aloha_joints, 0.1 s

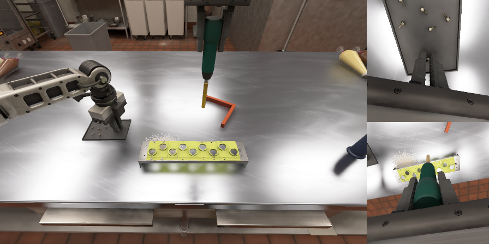R joints 115 15 -89 70 -70 104 -122, 483 -57 309, 2 0 -100, 0 -100 0, 34. L joints 74 41 -83 81 -101 85 111, 515 234 15, 1 0 -100, 95 -32 1, 8. Torso joints 321. Base. Head 0 45. Camera 122 0 437, 71 0 -71, 0 -100 0
[1.297, 0.712, -1.444, 1.407, -1.770, 1.480, 1.938, 0.08, 2.003, 0.269, -1.556, 1.228, -1.228, 1.813, -2.137, 0.31, 0.321, 0.000, 0.000, 0.000, 0.002, 0.784]

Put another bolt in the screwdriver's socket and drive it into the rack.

[1.303, 0.713, -1.442, 1.418, -1.767, 1.488, 1.946, 0.08, 2.005, 0.269, -1.555, 1.228, -1.227, 1.814, -2.137, 0.22, 0.322, 0.000, 0.000, 0.000, 0.001, 0.783]
